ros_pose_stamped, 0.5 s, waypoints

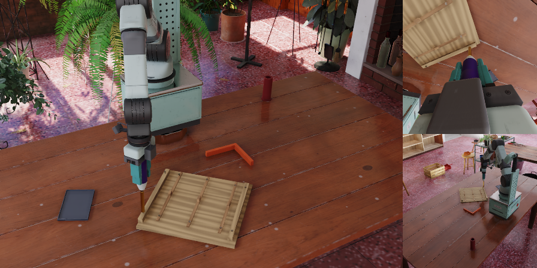R 447 -275 172, 1 -1 -100, 56 -83 1, 35. Camera 1553 -698 1068, -73 42 -54, 48 88 2
pose: {position: {x: 0.4467, y: -0.2755, z: 0.1720}, orientation: {x: 0.957, y: 0.291, z: 0.003, w: 0.007}}
gripper: {position: 0.0354}

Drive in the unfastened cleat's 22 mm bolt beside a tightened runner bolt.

pose: {position: {x: 0.4459, y: -0.2750, z: 0.1680}, orientation: {x: 0.957, y: 0.290, z: 0.003, w: 0.004}}
gripper: {position: 0.0255}
